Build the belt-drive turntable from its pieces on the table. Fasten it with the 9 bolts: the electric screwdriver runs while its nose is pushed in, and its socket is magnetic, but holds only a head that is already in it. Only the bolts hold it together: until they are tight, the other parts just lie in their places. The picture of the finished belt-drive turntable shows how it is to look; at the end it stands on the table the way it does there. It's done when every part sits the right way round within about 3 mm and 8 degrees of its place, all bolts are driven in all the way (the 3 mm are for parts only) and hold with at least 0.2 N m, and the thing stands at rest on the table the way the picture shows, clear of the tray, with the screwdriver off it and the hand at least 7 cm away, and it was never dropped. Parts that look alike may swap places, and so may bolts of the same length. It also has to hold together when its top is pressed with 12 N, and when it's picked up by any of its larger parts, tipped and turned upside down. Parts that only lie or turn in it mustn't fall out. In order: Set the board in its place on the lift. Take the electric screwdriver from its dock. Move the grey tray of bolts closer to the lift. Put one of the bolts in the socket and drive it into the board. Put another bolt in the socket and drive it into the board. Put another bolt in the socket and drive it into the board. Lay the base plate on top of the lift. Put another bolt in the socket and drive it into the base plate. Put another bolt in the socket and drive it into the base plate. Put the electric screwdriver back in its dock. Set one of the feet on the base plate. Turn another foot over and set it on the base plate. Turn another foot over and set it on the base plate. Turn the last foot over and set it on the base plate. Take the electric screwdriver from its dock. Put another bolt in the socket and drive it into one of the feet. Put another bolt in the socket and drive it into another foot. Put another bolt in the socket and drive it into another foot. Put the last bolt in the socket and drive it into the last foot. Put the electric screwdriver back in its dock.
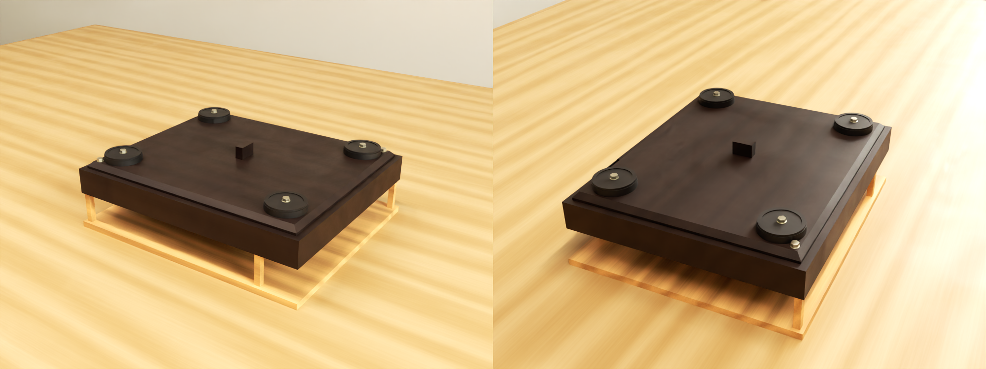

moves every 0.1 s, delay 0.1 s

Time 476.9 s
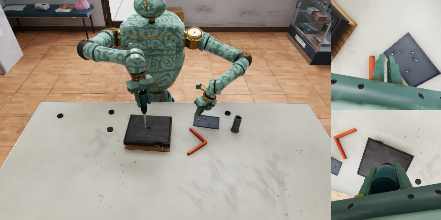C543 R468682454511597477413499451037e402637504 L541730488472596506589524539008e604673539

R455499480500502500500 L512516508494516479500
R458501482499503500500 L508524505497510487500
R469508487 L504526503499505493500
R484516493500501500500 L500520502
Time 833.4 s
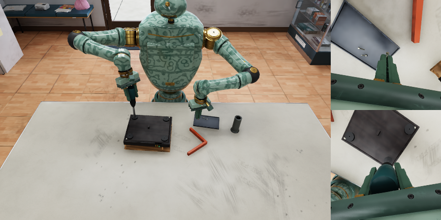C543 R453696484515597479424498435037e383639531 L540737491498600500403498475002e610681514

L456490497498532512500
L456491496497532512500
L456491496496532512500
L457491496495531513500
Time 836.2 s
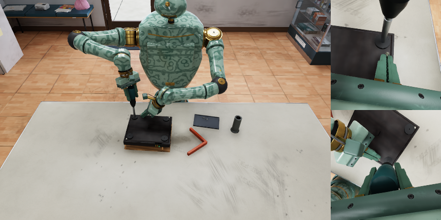C543 R453696484515597479424498435037e383639531 L463729486436576512519501598002e566689502

hold
hold
hold
hold
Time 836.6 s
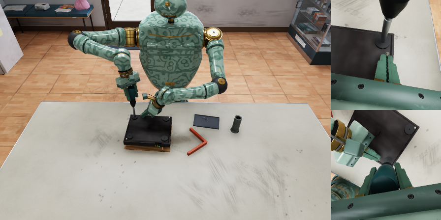C543 R453696484515597479424498435037e383639531 L463729486436576512519501598002e566689502

hold
hold
hold
hold
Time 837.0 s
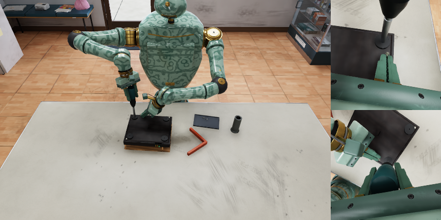C543 R453696484515597479424498435037e383639531 L463729486436576512519501598002e566689502

hold
hold
hold
hold
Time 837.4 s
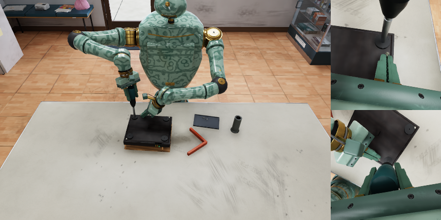C543 R453696484515597479424498435037e383639531 L463729486436576512519501598002e566689502

hold
R499504500
R499501500
R499499501
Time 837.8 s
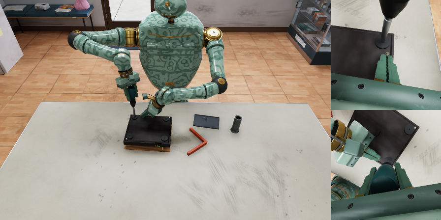C543 R453696484516597479424498435037e382639531 L463729486436576512519501598002e566689502

R499499501500499500500
R499500500500498501500
R499499500501497501500
R499498500
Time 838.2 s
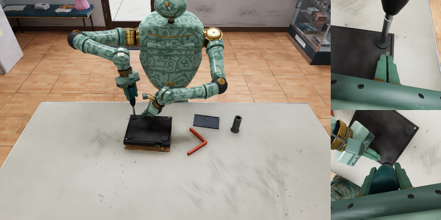C543 R453695484516596479425499434037e382639532 L463729486436576512519501598002e566689502

R499497500
R499495501
R499494501
R499495500
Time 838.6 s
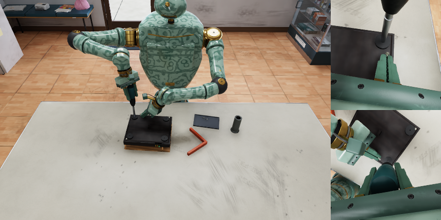C543 R453695484516597480426499433037e382638532 L463729486436576512519500598002e566689502

hold
hold
hold
hold
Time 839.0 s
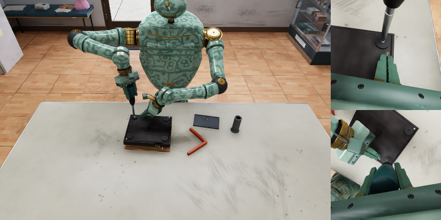C543 R452694484516597480426498433037e382638532 L463729486436576512519501598002e566689502

hold
hold
hold
hold
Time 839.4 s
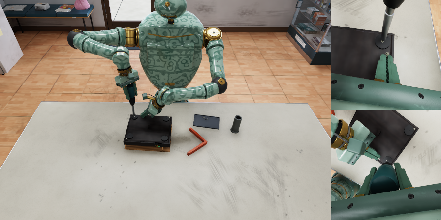C543 R453694484516597480426498433037e382638532 L463729486436576512519501598002e566689502

hold
R500496501 L500500501
R501490501 L500495501
R502482500 L501486501
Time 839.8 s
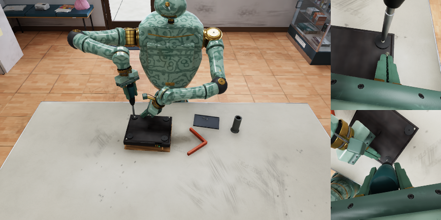C543 R453693484516597480426499433037e382637532 L463729486436576512519500598002e566689502

R503475500 L502476501
R512475498 L511476498500500503500
R528480493500499500500 L524482493501500507500
R541486490500498500500 L537491488503500511500
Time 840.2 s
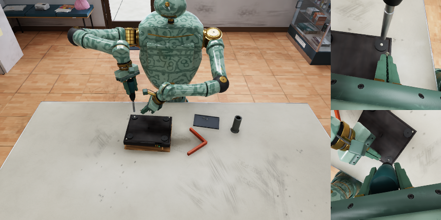C543 R455684483516597480426499433037e385633531 L464721486435575511519501598002e569685500

R547489489499498500500 L545497486503501513500e544520518
R548491490 L547499486503501514500
R548492489499498499500 L546499486503500514500
R549493488 L546499486503500514500
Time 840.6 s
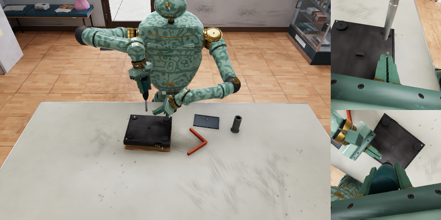C543 R474680478516597481428498431037e400626520 L482719480423562515519500598002e587692507

R549494488500498500500 L545499485503500513500
R549493488 L545499486503500513500
R548493488499499499500 L545498487503500514500
R548492489499498499500 L545497488502500514500
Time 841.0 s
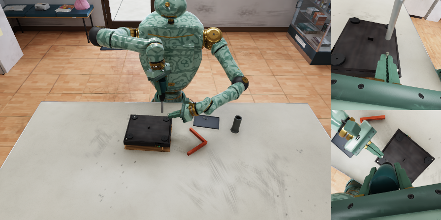C543 R495677473516597482430498429037e420624511 L502718473412545517519500598002e600696516

R548491489 L545497487502500514500
R548491489499498499500 L543498487503500513500
R548491490e551501499 L539498488503500511500
R543493490499499500500 L530498491501501508500
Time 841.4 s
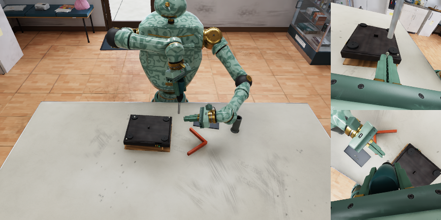C543 R516674467517597482432499427037e441624507 L522717467405525518518500598002e606698522

R538495491499499500500 L519498494501501506500
R527499493499499499500 L510498497
R512506496 L503499499500500501500
R502507498 L499500500
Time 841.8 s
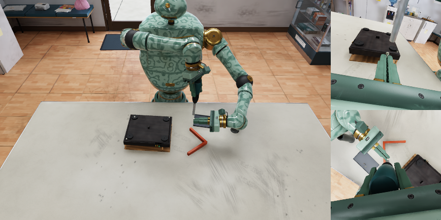C543 R533673464517597482433498426037e460626507 L532717463403515519519500598002e607698521

hold
hold
hold
hold
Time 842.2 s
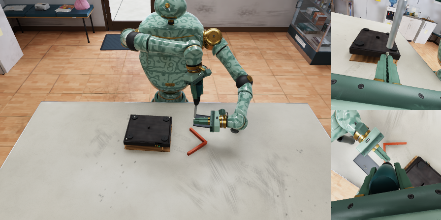C543 R533675463518597482433498426037e460628507 L532717463403515518519500598002e607698521

hold
hold
L500499501
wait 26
R499500502
R499503502
R498504501
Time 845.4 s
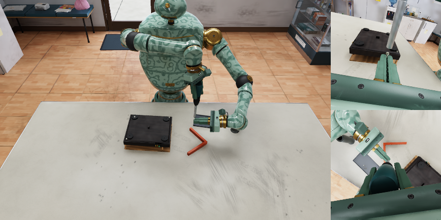C543 R533676463518597481433498426037e460628507 L532717463403515518519500598002e607698521

R498504501
R499502502
R499500502
hold
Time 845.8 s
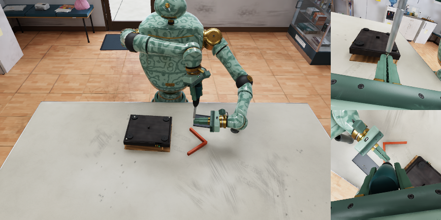C543 R533678463518597482433498426037e459629506 L532717463403515518519500598002e607698521

hold
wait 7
R501499500
R502501499
R502502500
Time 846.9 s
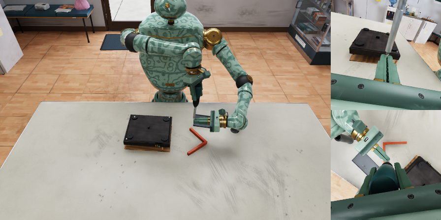C543 R533678463518597482433498426037e459629506 L532717463403515518519500598002e607698521

R501501501
R500501502
R500502502
R500503501 L499498501501500503500
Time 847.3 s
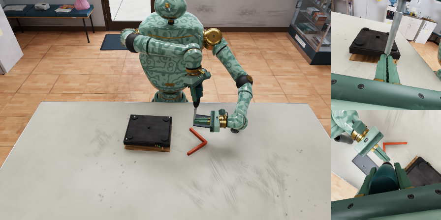C543 R533679463518597481433498426037e460629506 L532717463403516518519500598002e607698521

R500505501 L499497500501500507500
R500505501 L499497500501500509500
R499505501 L499497501502500509500
L499496501502500508500
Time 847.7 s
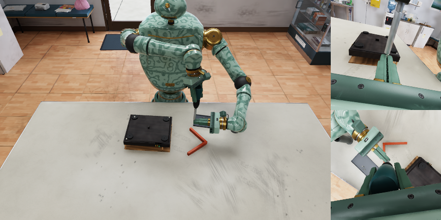C543 R533680463518597481433498426037e459630506 L532718463402507519519500598001e605700521

R500503501 L499496501501500506500
hold
L499497501500500502500
R500500500 L500498501
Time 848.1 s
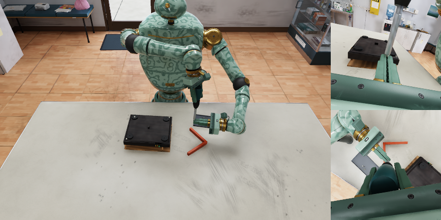C543 R533680463518597482433499426037e459630506 L531717463402500519519500598002e604702522

R500498500
R500498500
hold
hold
R500499501
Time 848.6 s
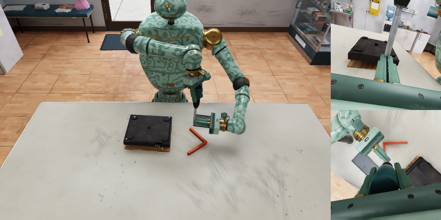C543 R533680463518597482433499426037e460630506 L532717463402500519519500598002e604702522

hold
hold
hold
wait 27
L500499501500500500515
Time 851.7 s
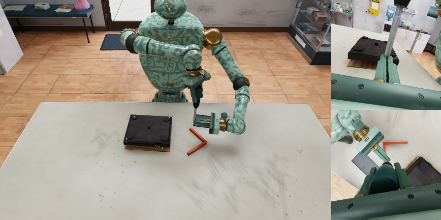C543 R533680463518597482433499426037e460630506 L532717463402500519519500598002e604702522

L500499501500500500512
hold
hold
hold
L503500500
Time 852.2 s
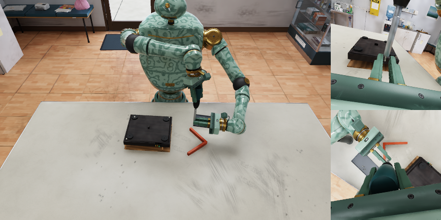C543 R533680463518597481433498426037e459630506 L532717463402500519519500598014e604702522

L509500500
L515500500503500498500
L519500500509500494500
R497498502 L516502503516499489500
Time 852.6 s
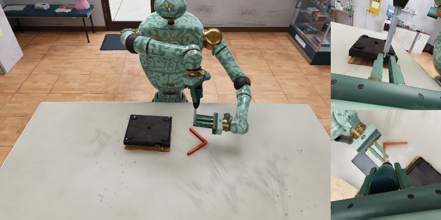C543 R533680463518597482433498426037e459630506 L536718463402501519518496598014e605701522

R493499505 L508504508522498484500
R484499508500501500500 L503505511525496481500
R475499512 L503505511526495480500
R467498515500502500500 L503505511527493481500
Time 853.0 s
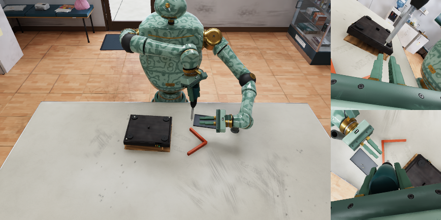C543 R529680465518597481432498427037e455629505 L540720466403519518508460591014e612697524

R461497518501503500500 L503505511526491481500
R458496520 L504505512526490481500
R456497520500502501500e456488510 L504505512525489481500
R458500519500503501500 L504505511525487481500
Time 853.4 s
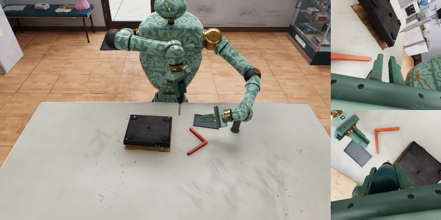C543 R512680473518596481430499429037e437625506 L542722471410540517481429568014e618691527

R464503518 L505504511524486481503
R474509513501501500500 L505504511523484481500
R485516508 L504504512522483481496
R493518504 L505504511521481482500
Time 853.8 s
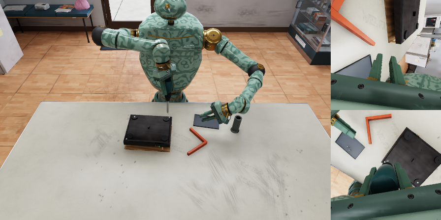C543 R498683479517597480428499431037e421623511 L544724476421559515447421532016e623685529

R498514501 L506504511520480482500
R500507501 L505505512519479482500
L505504511518478482500
L505504511517477483500
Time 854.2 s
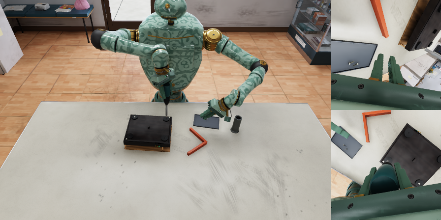C543 R498689480517597481428499431037e419627510 L546727480435575512424436490013e626681530

L506504511516476483500
L506504511514474483500
L505503511513474483500
L505503510512473484500
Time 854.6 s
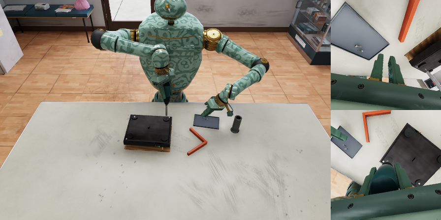C543 R498689480517597481428499431037e419627510 L548728485452587509422463449013e627677530

L505504511510472484503
L506503511508472484500
R500499501 L506502511507471484497
L506502511506471485500e495495493
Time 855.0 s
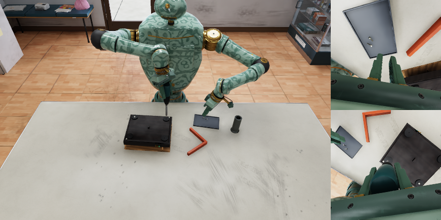C543 R498689480517597481428499431037e419627510 L551730490471596506446489417015e626676529

L505502511504471485500
L505504511503470485500
L506507511501470486500
L504514508500476489500
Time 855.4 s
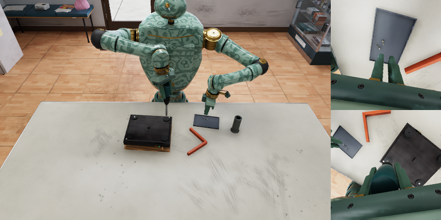C543 R498689480517597481428499431037e419626510 L553732494492600502487501401011e624675525

L502524506500485493500
L501525503500492496500
L501519501
L500510501
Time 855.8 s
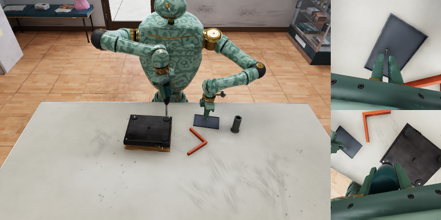C543 R498689480517597481428499431037e419626510 L554741496501600501508501400011e621680524

L500503501
hold
hold
hold
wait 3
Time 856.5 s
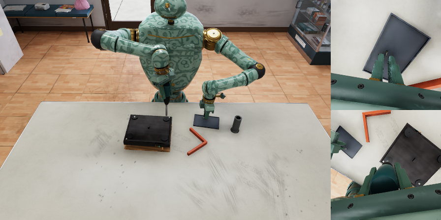C543 R498689480517597481428499431037e419626510 L554743496501600501507501400011e621681524

hold
hold
hold
hold
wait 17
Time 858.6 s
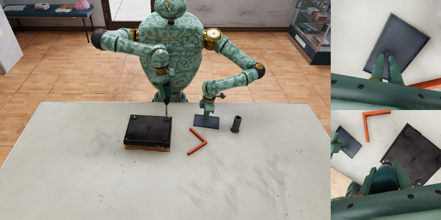C543 R498689480517597481428499431037e419626510 L554743496501600501507501400011e621681524

hold
hold
hold
hold
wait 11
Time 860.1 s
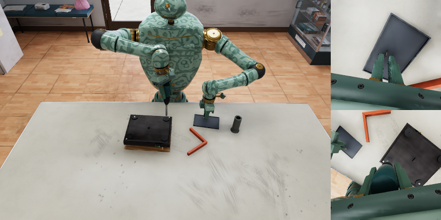C543 R498689480517597481428499431037e419626510 L554743496501600501507501400011e621681524

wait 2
R499500501
R499502501
R499503501
R499503501
R500502501
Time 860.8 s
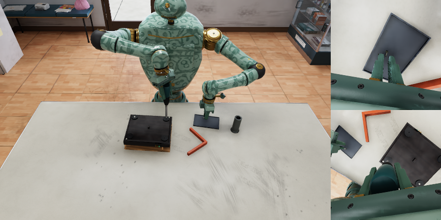C543 R497690480517597481428499431037e419627509 L554743496501600501507501400011e621681524

R500502500
R500503500
R500503501
R501502502
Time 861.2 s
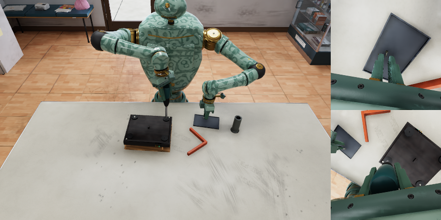C543 R497692480517597481428499431037e419628509 L554743496501600501507501400011e621681524

R500499501
hold
hold
hold
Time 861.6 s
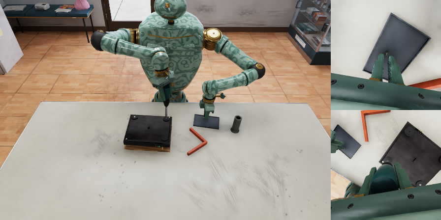C543 R497692480517597481428499431037e419628509 L554743496501600501507501400011e621681524

hold
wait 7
R500499501
R499499502
hold
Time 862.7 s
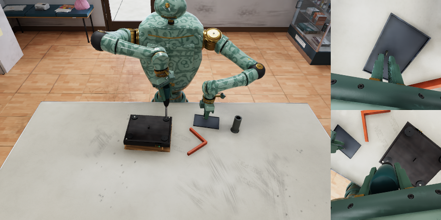C543 R497692480517597481428499431037e419628509 L554743496501600501507501400011e621681524

hold
R500499501
R500500501
R501500500
hold
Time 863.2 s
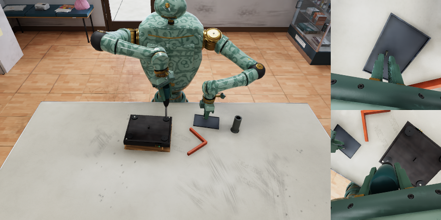C543 R497693480517597481428499431037e419628509 L554743496501600501507501400011e621681524

R500499500
R500499501
hold
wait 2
Re499504499
